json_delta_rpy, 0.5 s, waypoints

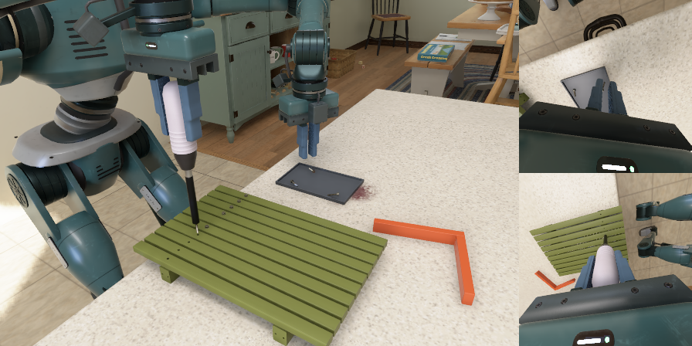R 425 -146 210, 1 0 -100, -100 0 -1, 33. L 437 179 42, 0 0 -100, 52 86 0, 12. Base. Camera 780 -465 394, -52 71 -48, 82 57 -4

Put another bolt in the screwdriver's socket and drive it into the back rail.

{"right": {"position": {"x": -0.8, "y": 0.0, "z": -7.5}, "grip": 0.00}, "left": {"position": {"x": -0.2, "y": 0.0, "z": 0.1}}}
